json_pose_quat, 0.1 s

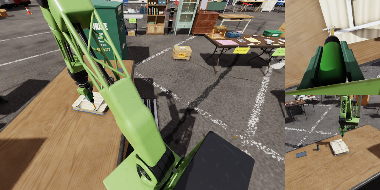R 697 27 172, 0 1 -100, 56 -83 0, 33. Base. Camera -1 138 790, 51 -49 -71, -70 -72 0
{"arm": {"position": [0.697, 0.027, 0.172], "rotation": [0.003, -0.956, -0.294, -0.001], "gripper": 0.033}, "base": [0.000, 0.000, 0.000]}

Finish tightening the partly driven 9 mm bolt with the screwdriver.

{"arm": {"position": [0.699, 0.025, 0.169], "rotation": [0.002, -0.956, -0.294, -0.001], "gripper": 0.000}}
